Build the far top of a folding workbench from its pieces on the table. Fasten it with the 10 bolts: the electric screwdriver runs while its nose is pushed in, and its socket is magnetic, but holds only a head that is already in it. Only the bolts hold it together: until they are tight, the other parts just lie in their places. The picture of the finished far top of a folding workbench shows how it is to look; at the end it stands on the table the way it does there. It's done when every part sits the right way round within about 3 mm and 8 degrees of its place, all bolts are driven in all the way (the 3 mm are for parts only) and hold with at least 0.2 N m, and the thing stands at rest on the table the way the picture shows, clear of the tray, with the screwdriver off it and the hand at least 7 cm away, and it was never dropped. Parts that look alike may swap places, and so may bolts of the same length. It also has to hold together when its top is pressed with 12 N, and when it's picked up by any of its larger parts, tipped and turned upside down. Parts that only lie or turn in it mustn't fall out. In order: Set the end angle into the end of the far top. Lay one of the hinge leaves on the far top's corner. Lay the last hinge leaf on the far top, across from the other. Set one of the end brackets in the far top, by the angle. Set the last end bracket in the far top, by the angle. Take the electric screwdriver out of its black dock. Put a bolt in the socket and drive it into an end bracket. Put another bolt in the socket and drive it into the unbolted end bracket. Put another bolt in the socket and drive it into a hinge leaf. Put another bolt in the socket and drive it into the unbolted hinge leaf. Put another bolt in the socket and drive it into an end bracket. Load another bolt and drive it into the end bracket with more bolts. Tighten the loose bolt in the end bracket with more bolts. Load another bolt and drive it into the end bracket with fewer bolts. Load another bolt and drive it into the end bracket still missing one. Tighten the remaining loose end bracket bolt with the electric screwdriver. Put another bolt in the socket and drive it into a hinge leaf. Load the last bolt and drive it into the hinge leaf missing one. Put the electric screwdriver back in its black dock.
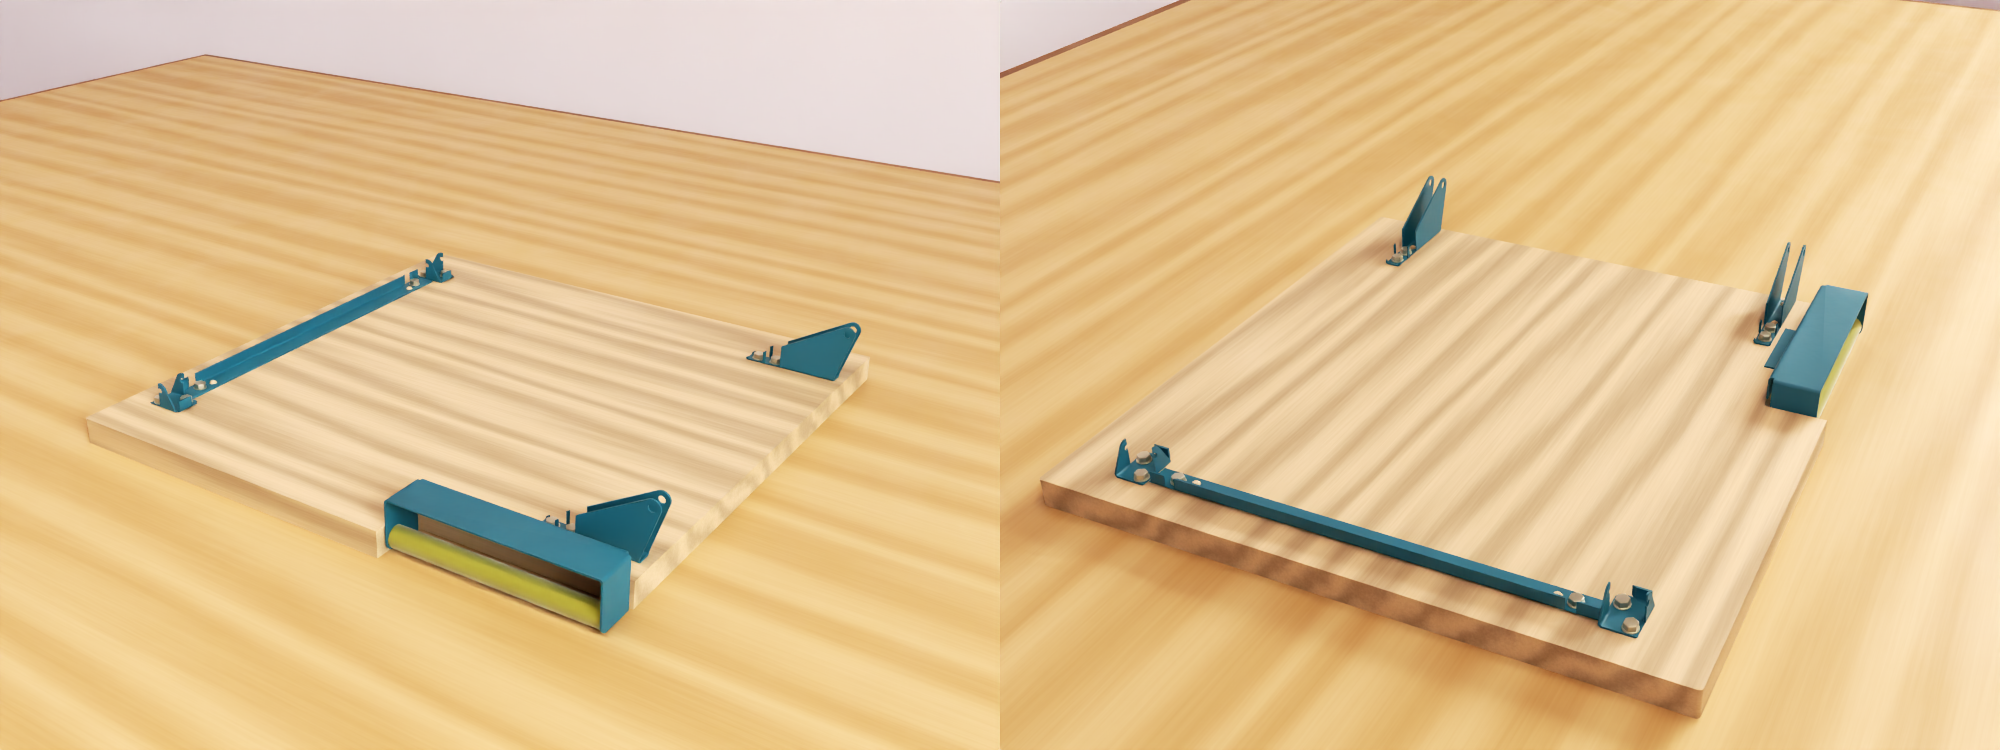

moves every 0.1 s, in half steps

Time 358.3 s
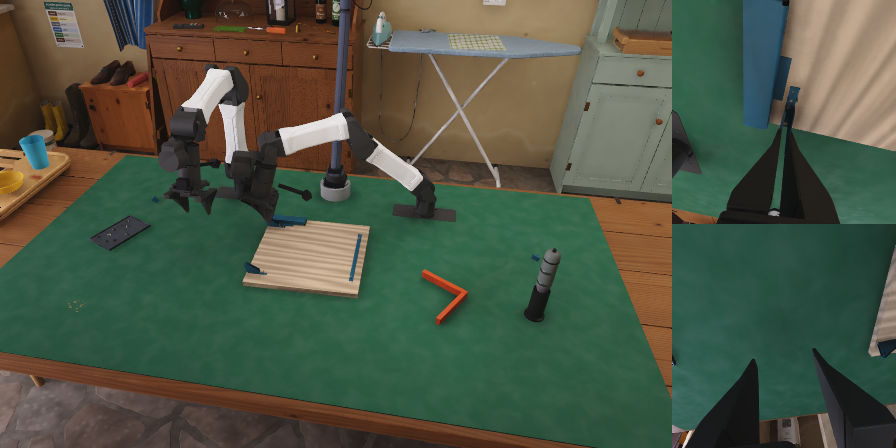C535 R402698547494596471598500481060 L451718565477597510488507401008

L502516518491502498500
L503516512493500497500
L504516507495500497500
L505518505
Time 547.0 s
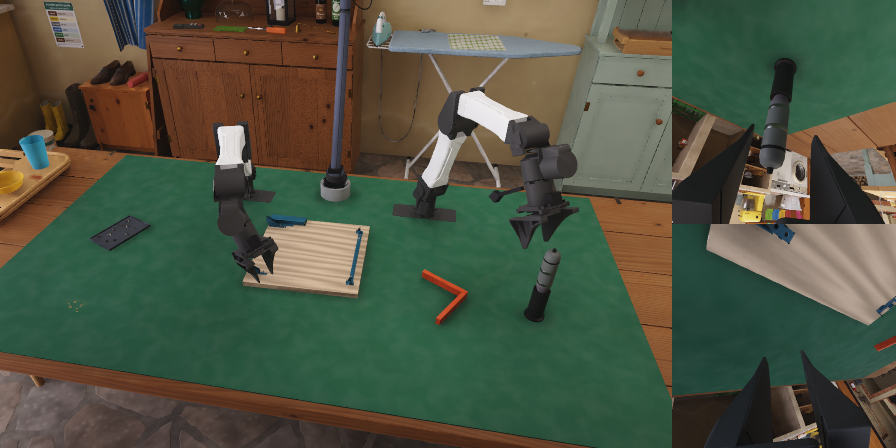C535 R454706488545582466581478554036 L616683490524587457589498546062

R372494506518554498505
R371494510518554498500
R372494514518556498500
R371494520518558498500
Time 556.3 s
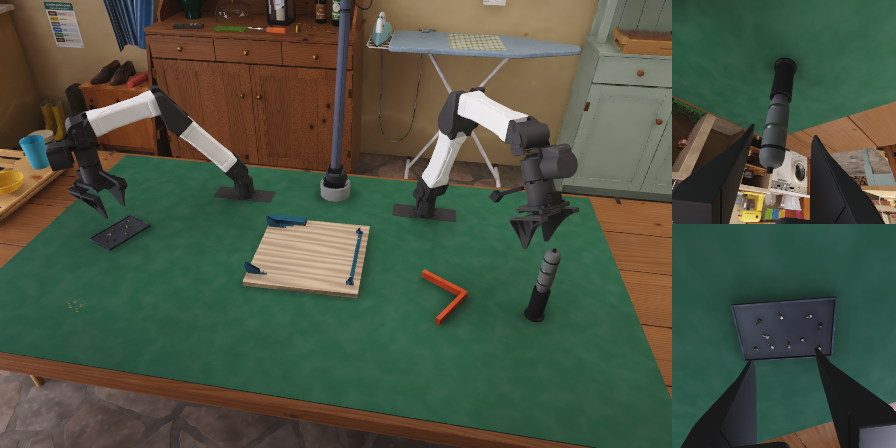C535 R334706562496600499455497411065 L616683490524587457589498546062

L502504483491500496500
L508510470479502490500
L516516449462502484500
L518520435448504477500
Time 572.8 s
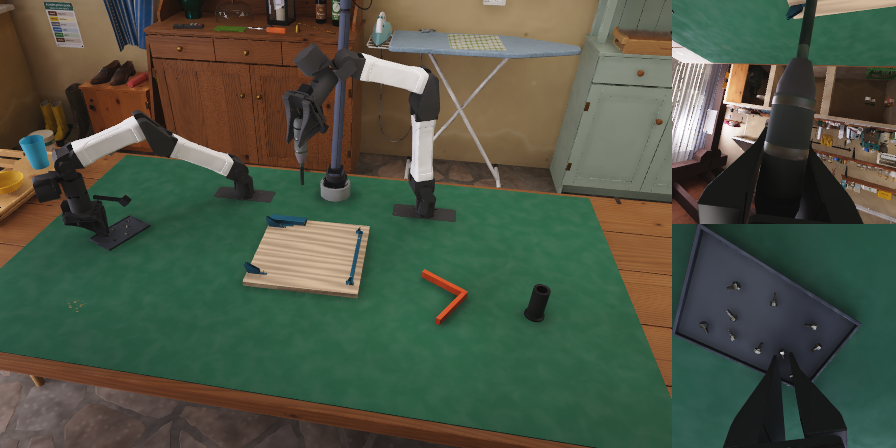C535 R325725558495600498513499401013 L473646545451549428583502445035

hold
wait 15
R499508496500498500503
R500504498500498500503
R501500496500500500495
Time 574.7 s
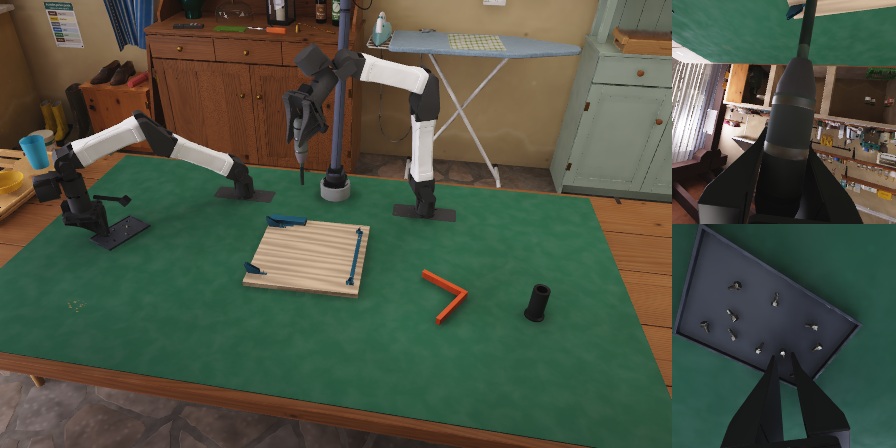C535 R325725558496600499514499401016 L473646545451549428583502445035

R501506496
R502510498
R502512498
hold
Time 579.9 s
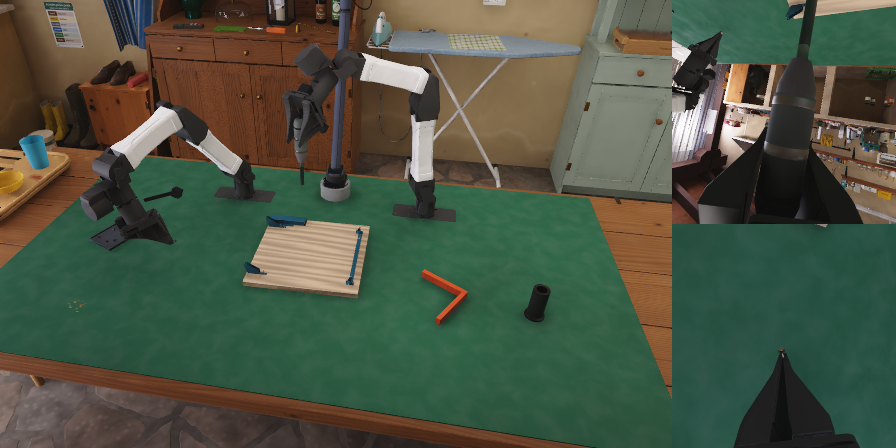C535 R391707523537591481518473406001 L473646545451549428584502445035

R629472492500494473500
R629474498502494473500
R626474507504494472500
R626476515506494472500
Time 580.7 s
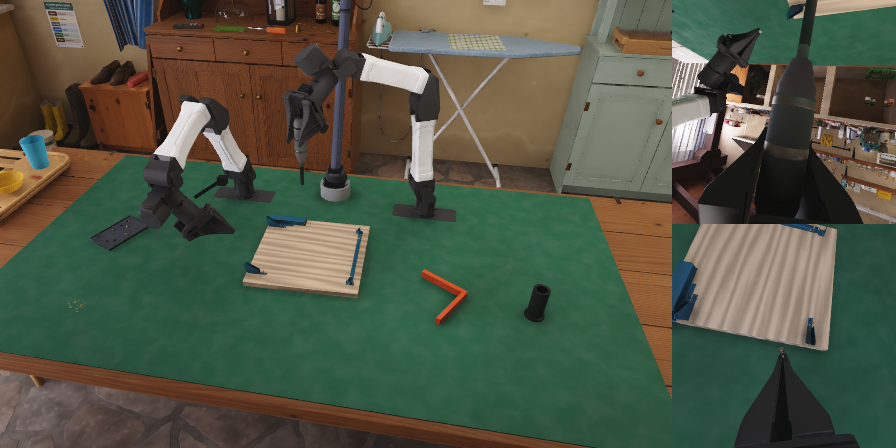C535 R434699527566575491516474405001 L473646545451549428583502445035

R615470550516492472500
R613470557518492471500
R608472564521490473500
R603470569523490474500
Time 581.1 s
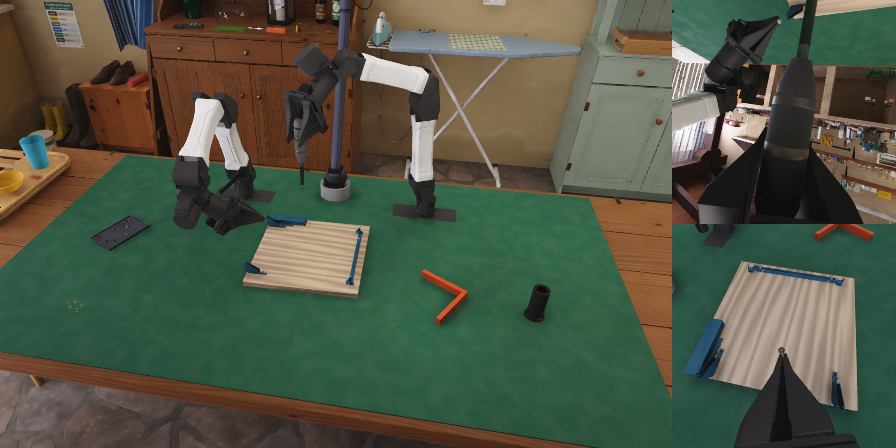C535 R453694536578563502517482403001 L473646545451549428583502445035

R598470575523490474500
R593468580525490476500
R582472574522490479500
R567480561517492484500
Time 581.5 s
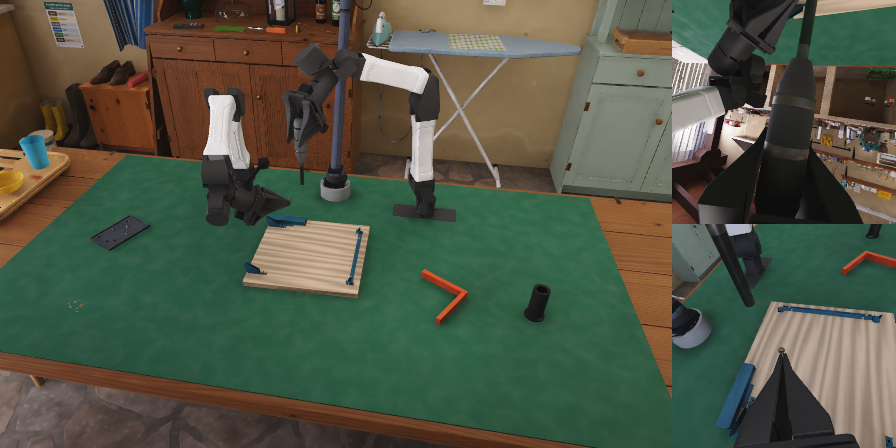C535 R470689549585550515522493403001 L473646545451549428584502445035

R550488542512496489500
R534492525
R521496512
hold
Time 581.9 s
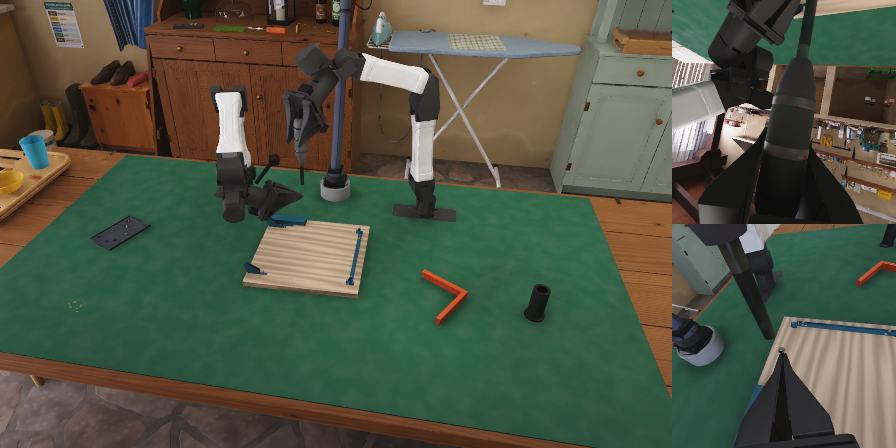C535 R476687554587546519523498403001 L473646545451549428583502445035

R505498505
hold
hold
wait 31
R500498500 L497466488493496516500
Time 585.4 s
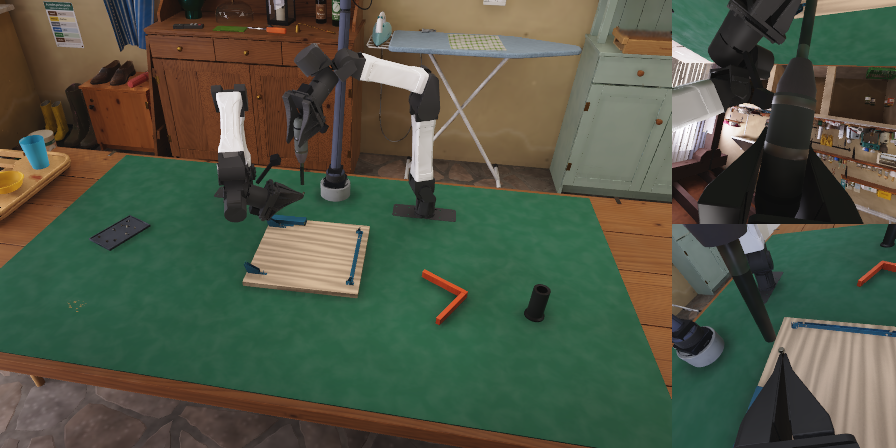C535 R477688554587546519523498403001 L473646545451549428584502445035

R500500500500500500500 L496480480
R500500500 L494488481
L494488483
L494480489495496515500
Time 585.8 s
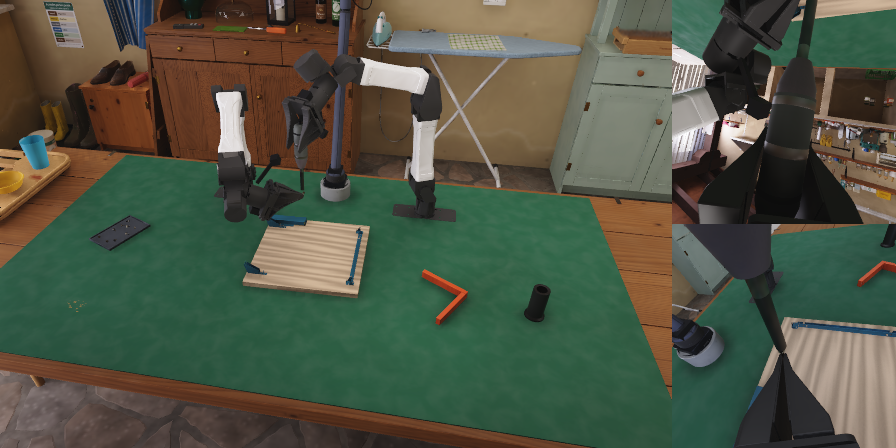C535 R476688554587546519523498403001 L473650543452549428584501446035

R502498500 L494472493
R502494500500500498500 L494472493495498515500
R502488498501502494500 L497480495496498511500
R503484497 L498482500496498509500
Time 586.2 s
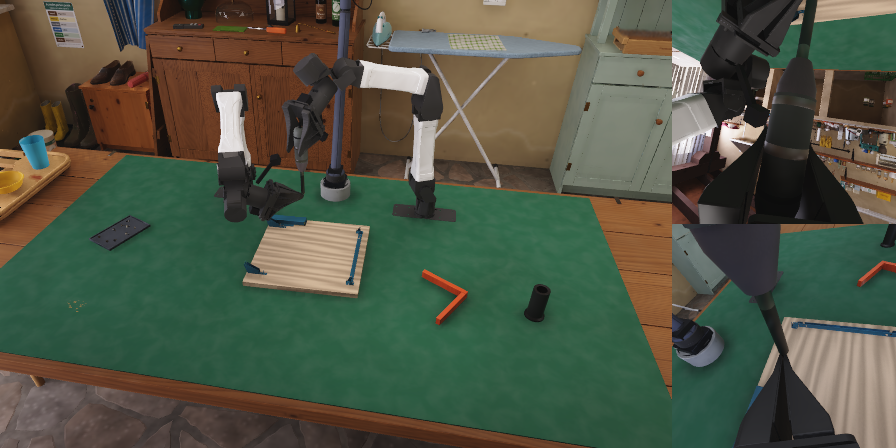C535 R477688554587546519523498403001 L473652543452550428584501445035

R506480499500500492500 L501484504498498509500
L503484503
L503486503
L505486503
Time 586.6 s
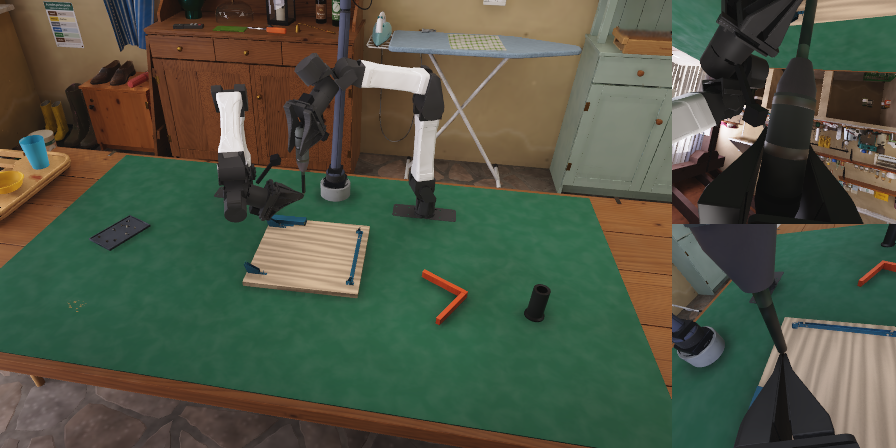C535 R477687554587545520523498403001 L474652544452550428584502446035

R503480497500502490500 L506484501
R503480495504502479500 L503488497
R503480497506502464500 L501492494498500502500
R506482499510504453500 L491494498498518502500
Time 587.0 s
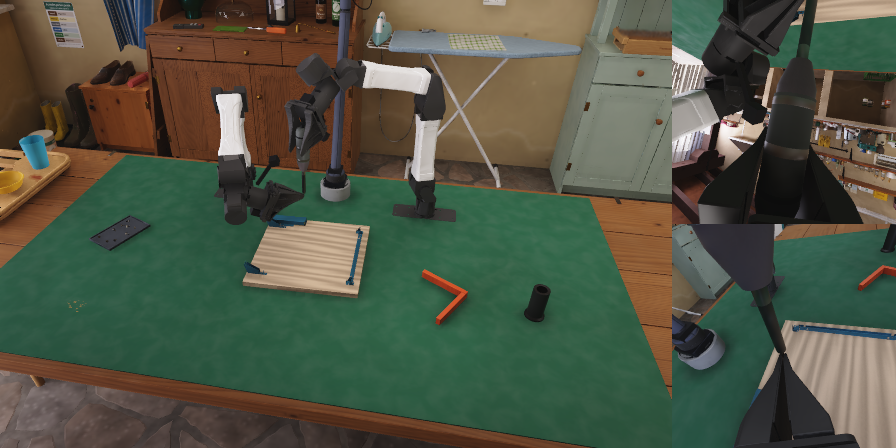C535 R477688554589540520523498403001 L475652544452549427584502446035

R506480501512502450500 L487492505500538502500
R506480499510502461500 L483490508499554504500
R501478496508504472500 L484488510499562506500
L486488511497564507500
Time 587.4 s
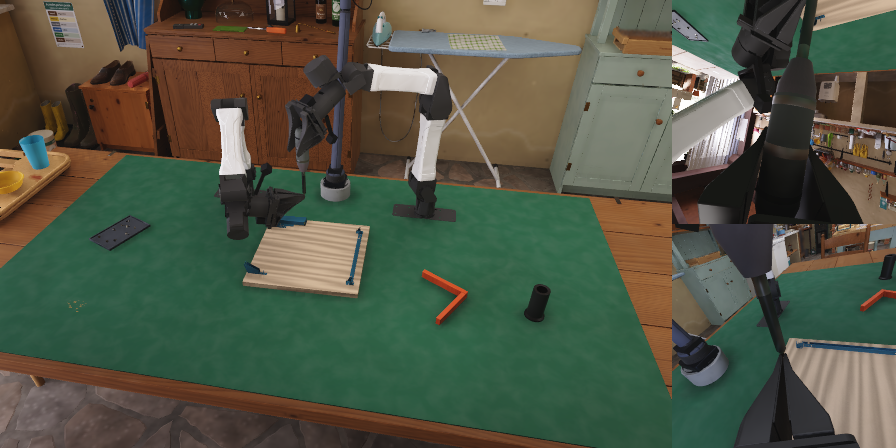C535 R478688555595522522523499403001 L472653545435551444566502425035

L487486513497564507500
L487488513497564505500
L488490513499564504500
L490488512499564506500
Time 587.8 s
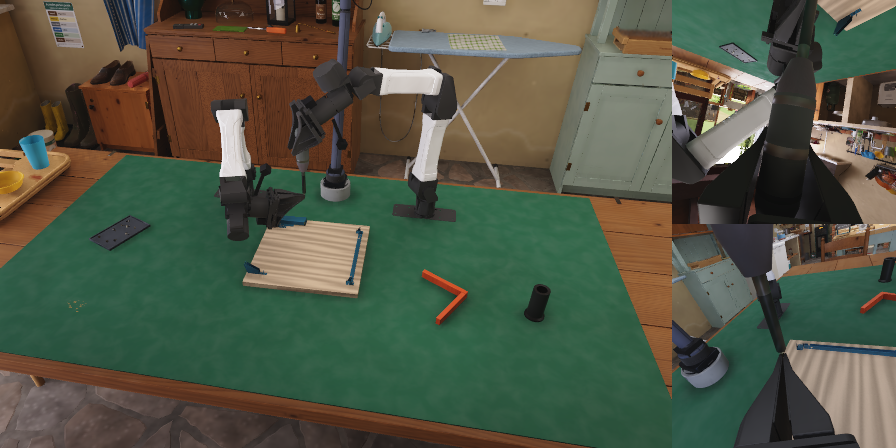C535 R478688555595521522523499403001 L470654548419552474533504406035

L493488514499564506500
L495486515497564507500
L497486515497564507500
L497486507497546505500
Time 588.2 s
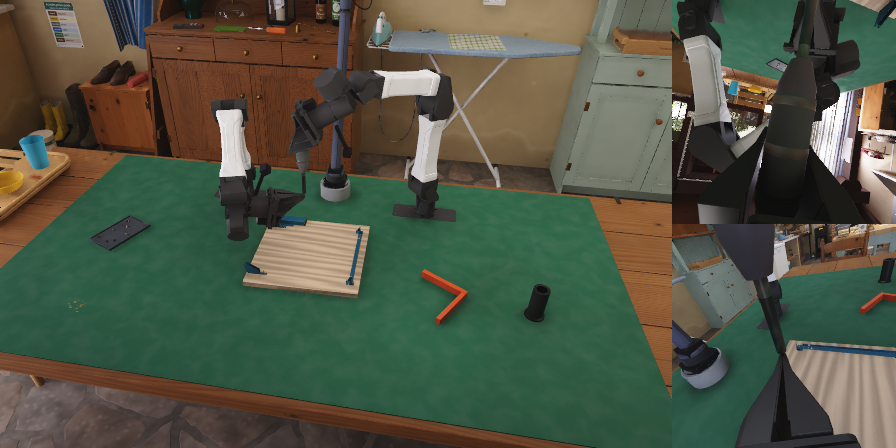C535 R478688555595520522523499403001 L470654552414551507495506400035

R501478494502504491500 L500486498497526505500
R501484496501504494500 L496480493495510507500
R502490498501502496500 L495472489492502512500
R500494498500502498500 L494466489
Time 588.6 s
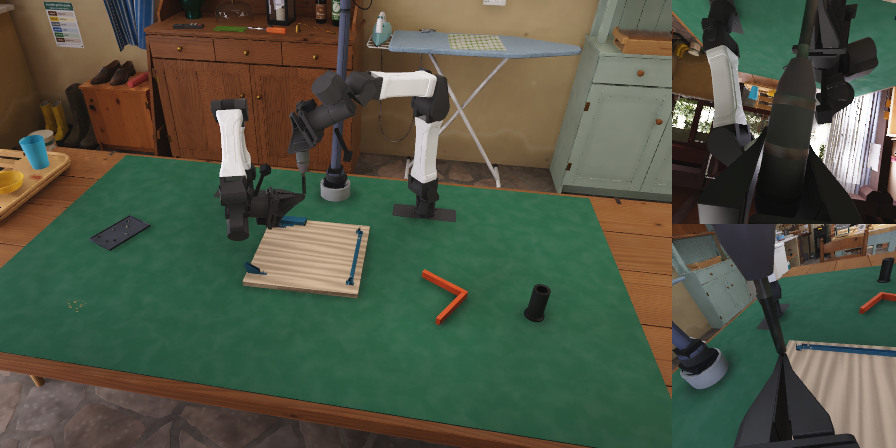C535 R478688555595520522522499403001 L470654552416551517484507402035

R502498502500500500500 L494462489491500514500
L494460489
hold
R498498500
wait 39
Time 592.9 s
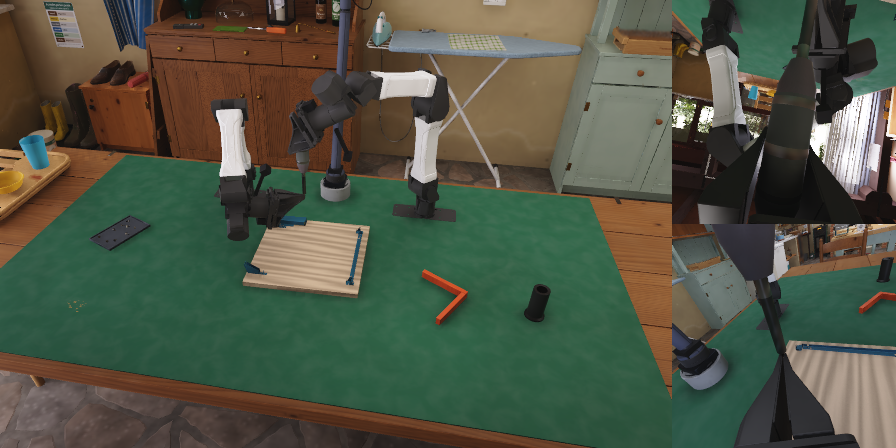C535 R478688555595521522522499403001 L470654552415551517484507401035

R500498502500498500514
R500500500500500500511 L491460496491502514500
L492462500493502514500
R502502498 L489462498493502516500
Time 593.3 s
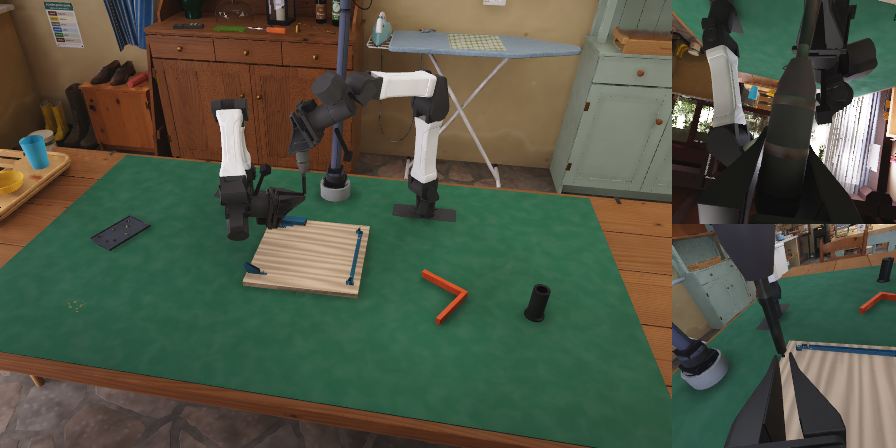C535 R478688554595520522522499403012 L470653552416551518484507402035

R500502500 L491462496
R493504495
R489506494500500502500
R475506489500502502500
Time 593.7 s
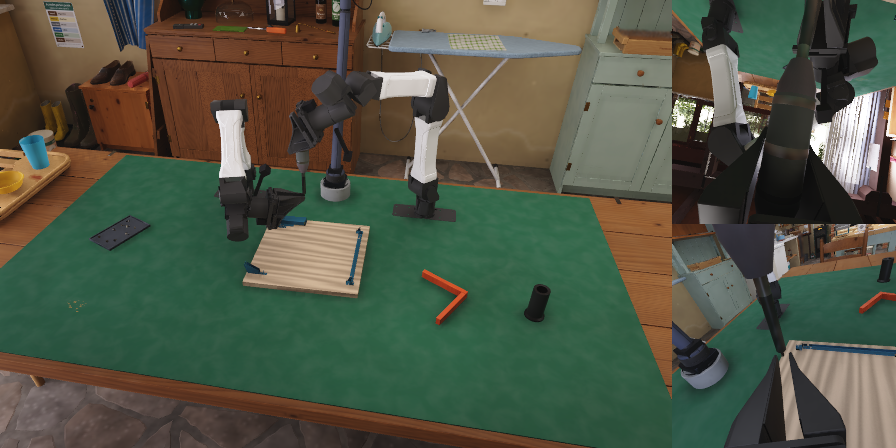C535 R477688554595521522522500403012 L470653552415550517484507401035

R463506488
R459504489500502502500
R465502491500500502500 L492462500
R487506499497494507500 L502462502491498514500
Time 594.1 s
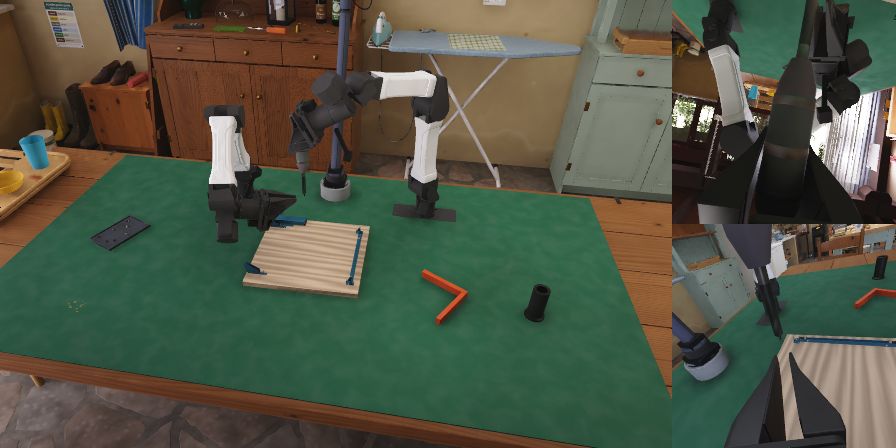C535 R471689553595522521521500402012 L470653552415551517484508402035

R514516507495486513500 L519462504489490515500
R539536508492480528500 L546466504485474518500
R561554509486474540500 L571470507484462520500
R579566497480478549500 L588482507482454522500
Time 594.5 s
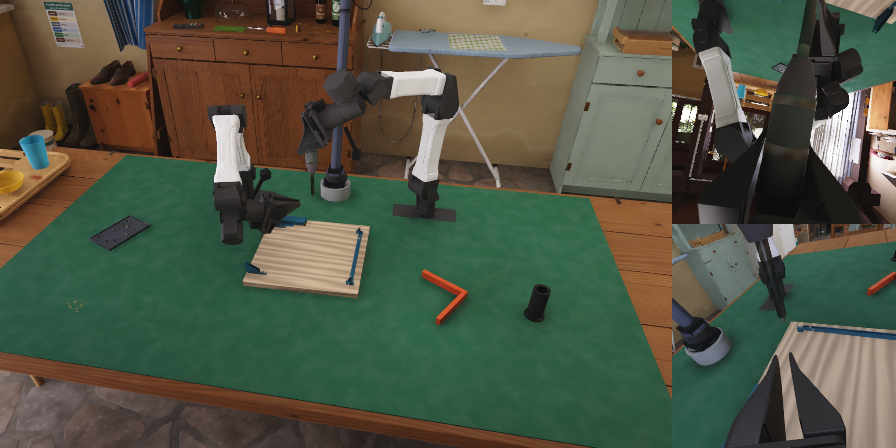C535 R476694554589535530532500405012 L478655553414550504497504400035

R586568483478486550500 L595492506483448524500
R590568470477496546500 L594508500483446526500
R586564465480504539500 L591518494486446528500
R573548468484508528500 L588526489488448531500
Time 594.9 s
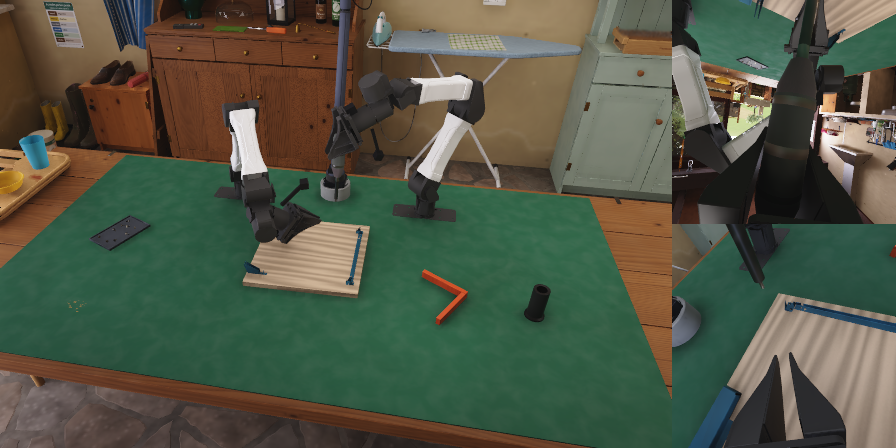C535 R491707550573562528537499407012 L496661554414544474529499404035

R554532476490508519500 L583530486487448536500
R532518487494504511500 L570530485488454537500
R517510494 L559528479487458536500
L538518477488470531500
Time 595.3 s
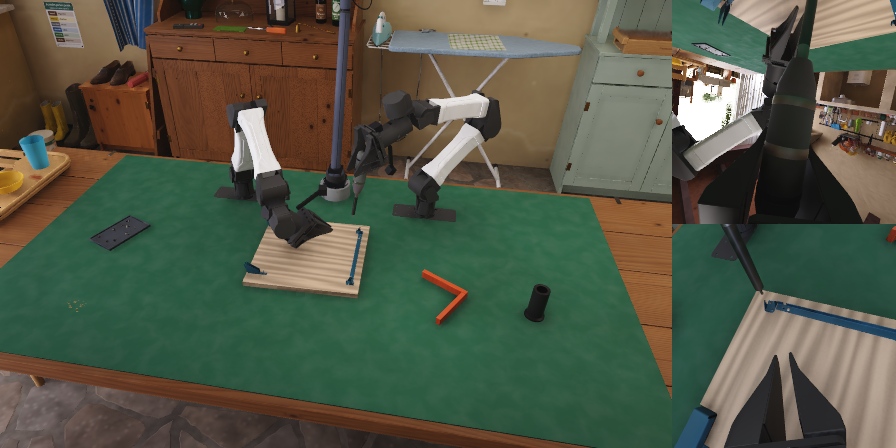C535 R498711547569569523534497406012 L511674552421535449555503416035

L520508479487482525500
L506496482
L502488479486496519500
L498478480
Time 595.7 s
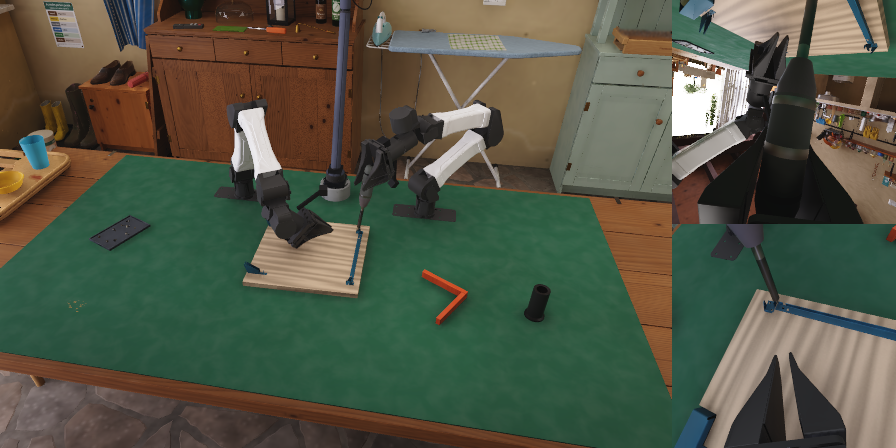C535 R498711547569569523534497406012 L516684551424532443561504421035

L494468483
L491460488
L489452488
hold
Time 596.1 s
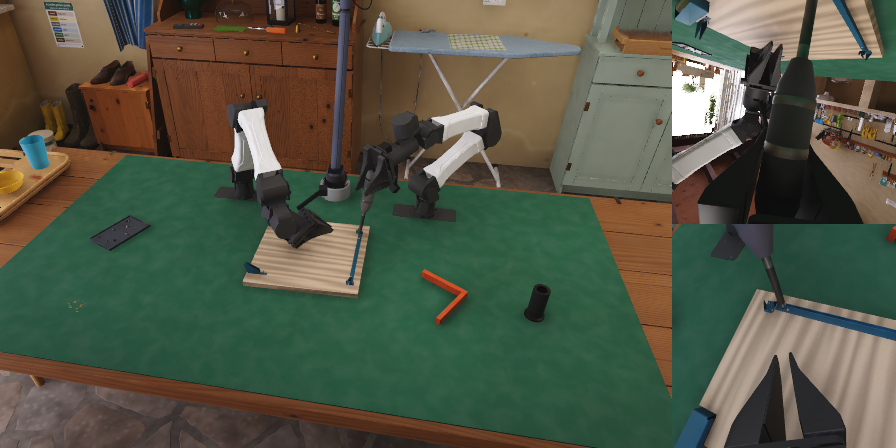C535 R498711547569569523534497406012 L516686550424532443561504421035

hold
hold
hold
hold
hold
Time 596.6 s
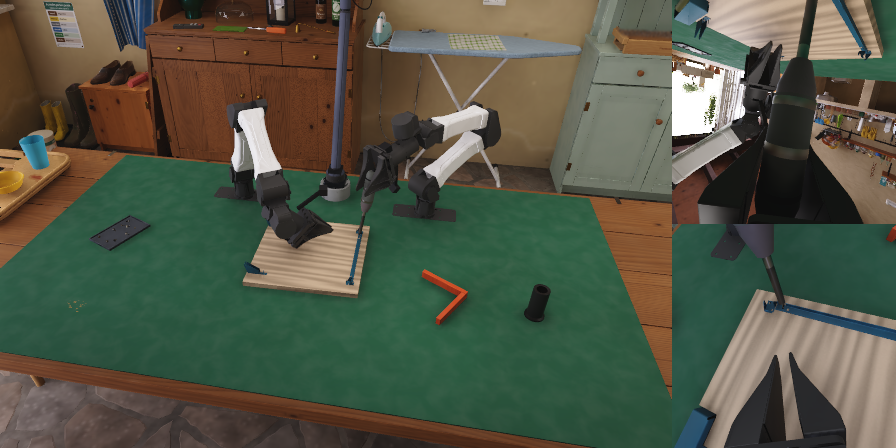C535 R498711547569569523534497406012 L516686550424532443561504421035

hold
hold
hold
hold
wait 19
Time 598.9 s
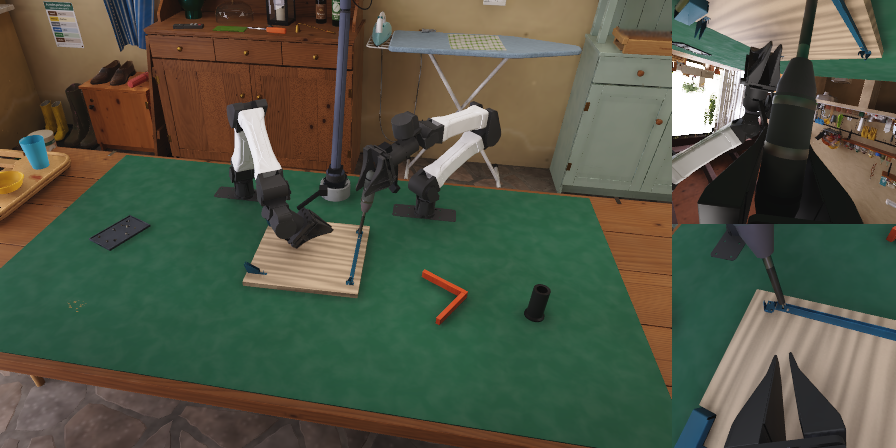C535 R498711547569569523534497406012 L516686550424532443561504421035

hold
L488448490
L486452491
L486458491487500517500
L488466490489500515500
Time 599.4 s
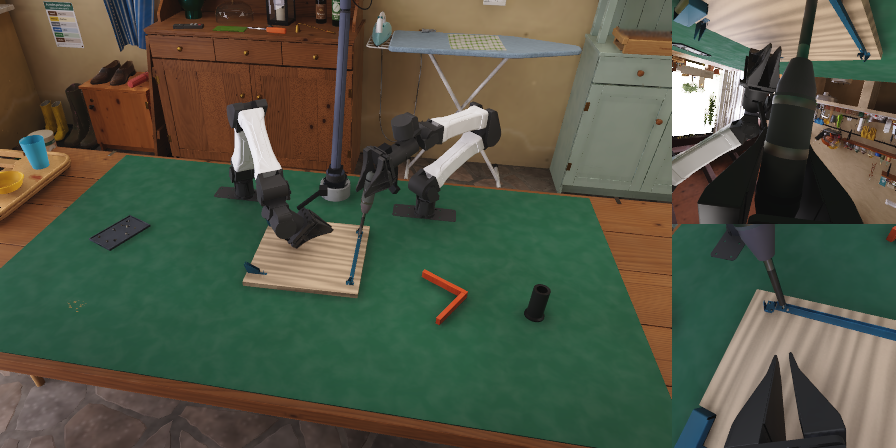C535 R498711547569569523534497406012 L516688550424533443561504421035

L490472494490500512500
L493474495492500510500
L497480497493500508500
L500484500495500507500
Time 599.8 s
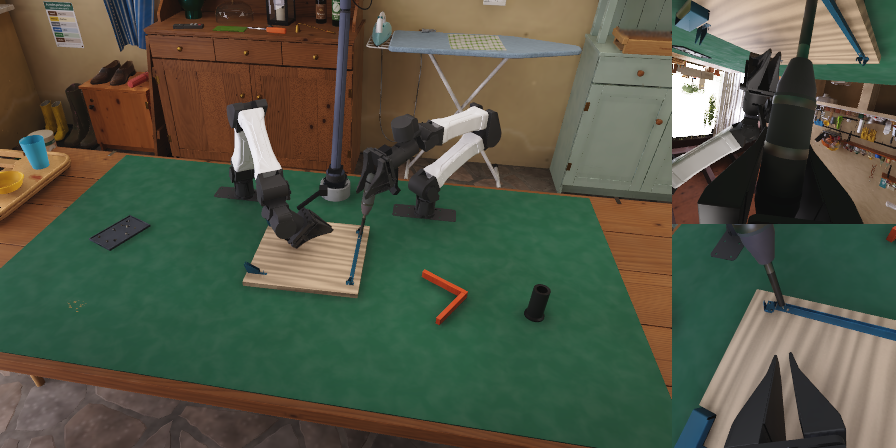C535 R498711547569569523534497406012 L517689550425533443561504421035

L500488502497500505500
L502492502498500502500
L504496501500500502500
L503500503
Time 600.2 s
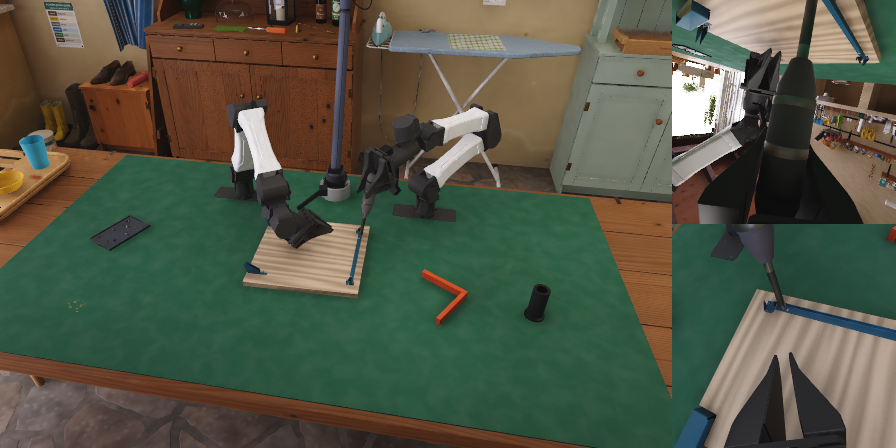C535 R498711547569569523534497406012 L517689550424533443561504421035

hold
L498498500
L495494497498500502500
L492486493497500505500
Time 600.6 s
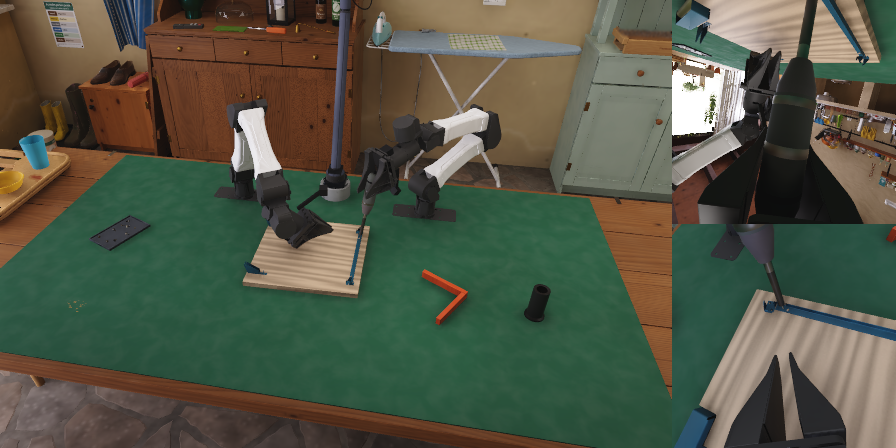C535 R498711547569569523534497406012 L517689550424533443561504421035

L490484492495500507500
hold
hold
hold
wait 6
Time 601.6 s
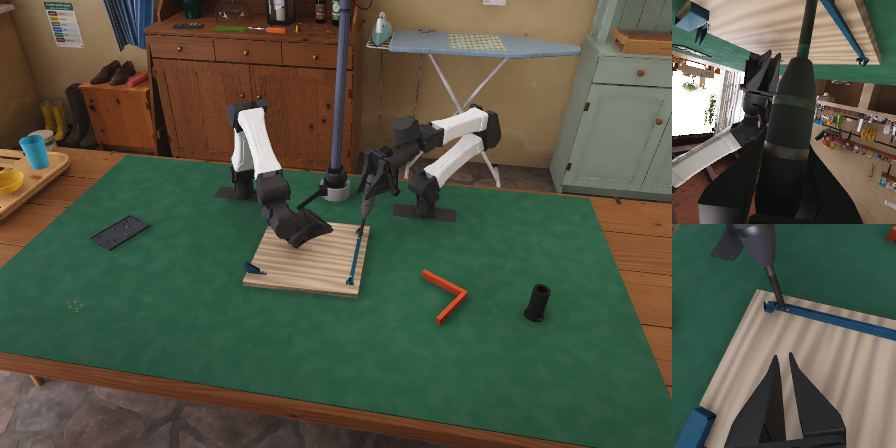C535 R498711547569569523534497406012 L517690550424533444561504421035

hold
hold
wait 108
L493478495495500505500
R503502512495492505500 L486482491502500498500
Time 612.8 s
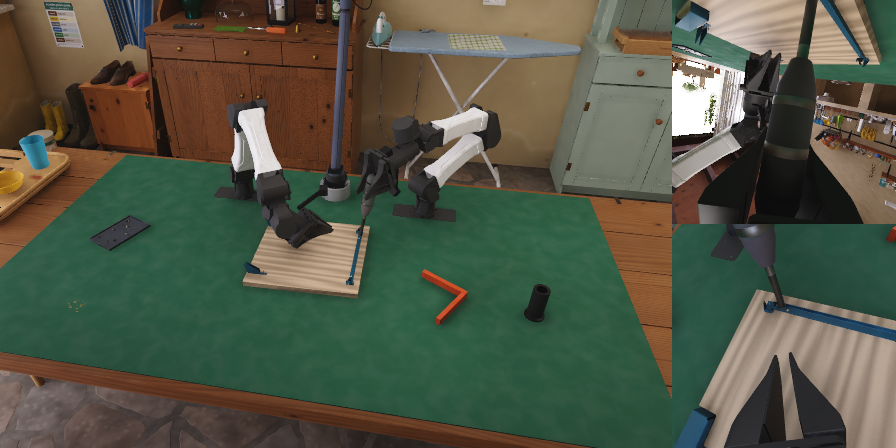C535 R498711547569569523534497406012 L517690550424533444561504421035

R506500527490482510500 L476488485508498490500
R506502554483462518500 L469490482511500485500
R505504577479446525500 L465490481511502483500
R496510585479438527500 L469490482509502486500
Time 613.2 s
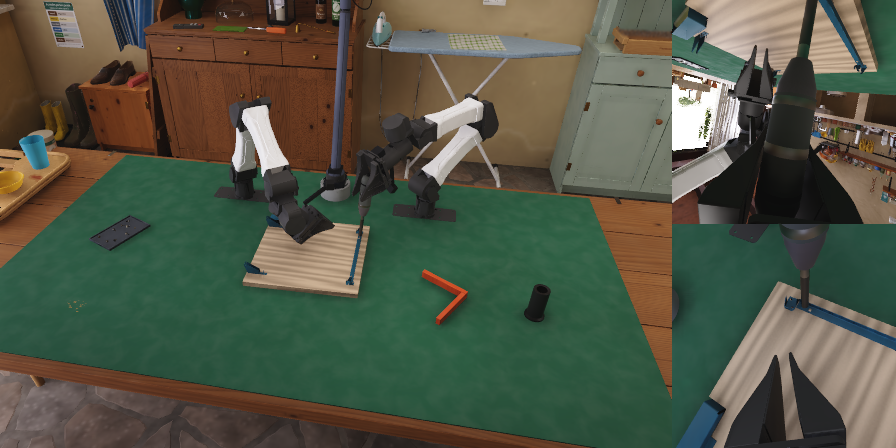C535 R499712555557577529551495414012 L513690548429544446561503421035

R489518580481438527500 L476494485508500490500
R489530560488454519500 L490508494508498490500
R490544539492470512500 L505524505510498488500
R494544520497486507500 L525552519514498481500
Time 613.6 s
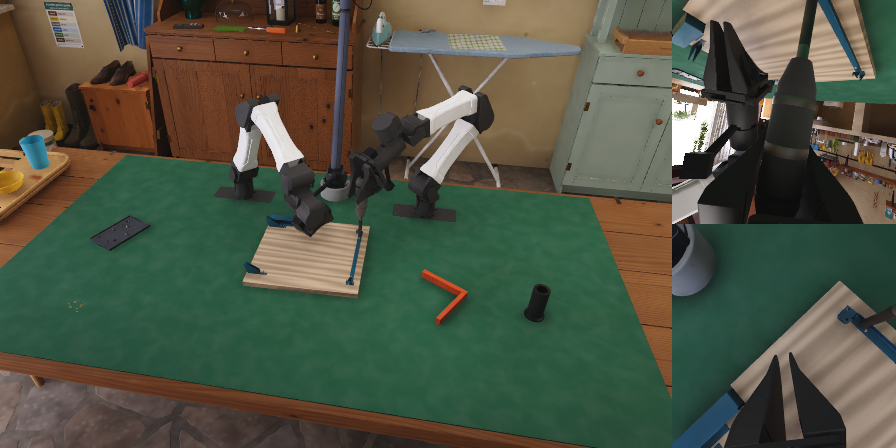C535 R497716566537585536574495433012 L511690546432551447562502422035

R496536511 L542580532522500471500
R497526505 L555602543530500461500
R499520504 L567620553535500455500
R495522503499496504500 L569620554535500455500
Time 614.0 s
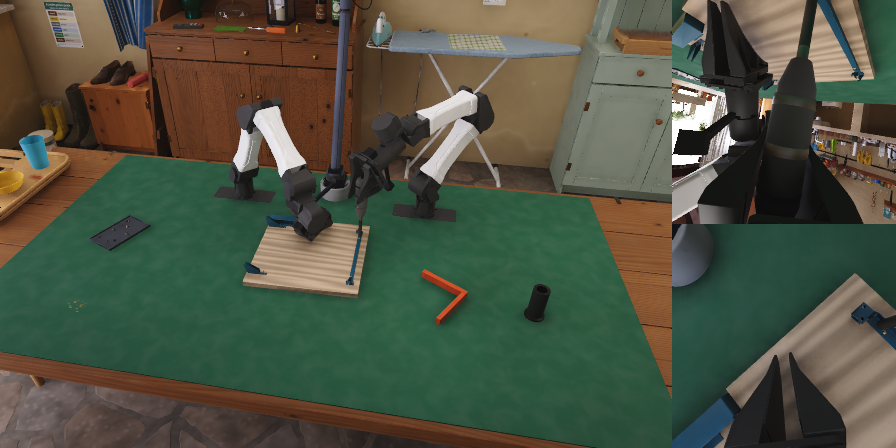C535 R497720568536586537576496435012 L512692546433552447563501422035

R490526500497498507500 L569618554537500455500
R485534499496496511500 L567614555
R481544498495496515500 L568616557
R477548497496496517500
